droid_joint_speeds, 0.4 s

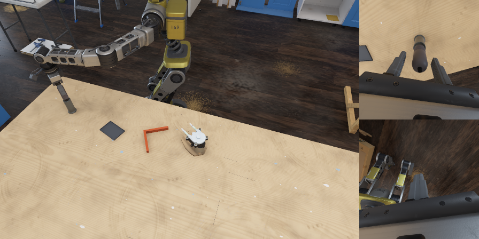R joints 115 57 -92 123 -68 98 -142, 340 -205 280, 0 0 -100, 50 -87 0, 0. L joints 92 62 -91 62 -89 92 -140, 495 492 168, -1 0 -100, 63 -78 0, 58. Torso joints 370. Base. Camera -193 1357 1002, 5 -64 -76, -100 -8 -1

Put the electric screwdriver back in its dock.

[-0.01, 0.01, -0.01, 0.01, -0.02, -0.01, 0.00, 1.00, 0.24, -0.04, 0.02, -0.06, -0.01, 0.25, -0.02, 0.47, 0.007, 0.000, 0.000, 0.000]
